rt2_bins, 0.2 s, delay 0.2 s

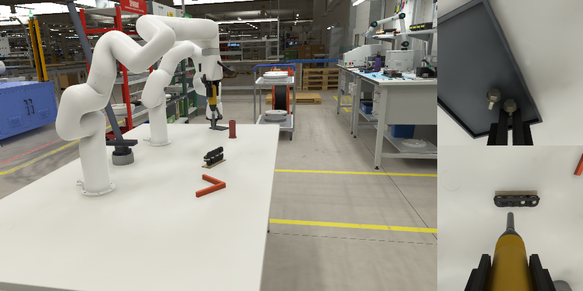R 439 38 329, 0 0 -100, -39 -92 0, 35. L 285 727 31, -12 17 -98, -82 -58 0, 4. Camera 764 -1432 507, -20 94 -27, 98 19 -4

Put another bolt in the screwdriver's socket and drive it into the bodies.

0 128 128 128 128 128 128 254 128 128 135 128 128 128 255
